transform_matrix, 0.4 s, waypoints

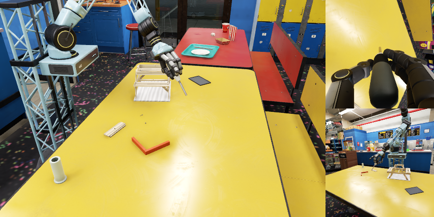R 706 -101 240, 52 -38 -76, 46 -63 63, 25, tips 0 -22 175, 30 17 178, 0 26 177, -30 94 176. Base. Camera 825 -1326 729, -12 86 -49, 99 14 -1
matrix: 0.714 0.463 0.525 0.706 0.682 -0.627 -0.376 -0.101 0.154 0.627 -0.764 0.240; gripper: 0.025; thumb: 0.000 -0.022 0.175; index: 0.030 0.017 0.178; middle: 0.000 0.026 0.177; ring: -0.030 0.094 0.176
base: 0.000 0.000 0.000

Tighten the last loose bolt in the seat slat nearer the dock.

matrix: 0.750 0.633 0.192 0.611 0.656 -0.673 -0.342 -0.101 -0.087 0.382 -0.920 0.200; gripper: 0.011; thumb: 0.000 0.002 0.164; index: 0.030 -0.004 0.168; middle: 0.000 0.006 0.170; ring: -0.030 0.095 0.176
